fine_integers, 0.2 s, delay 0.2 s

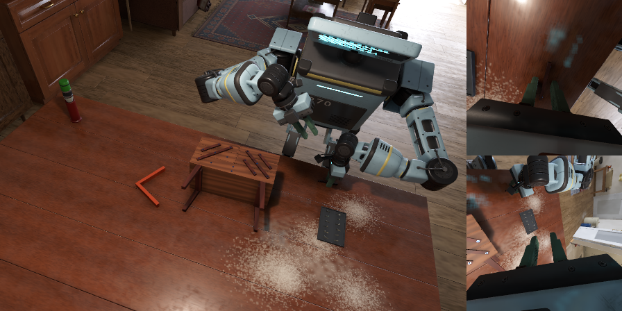R 468 -74 354, 0 70 -71, 0 71 70, 24. L 321 77 14, 1 0 -100, -99 -13 -1, 26. Base. Camera 1270 -135 1019, -67 -14 -73, -30 95 9
46780,-7395,35434,-22,29048,11877,2424,32090,7700,1393,-23601,20662,-66,2572,0,0,0

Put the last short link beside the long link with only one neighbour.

46782,-7392,35433,-21,29047,11878,2425,32148,7693,1371,-23612,20655,-83,0,-1,3,0
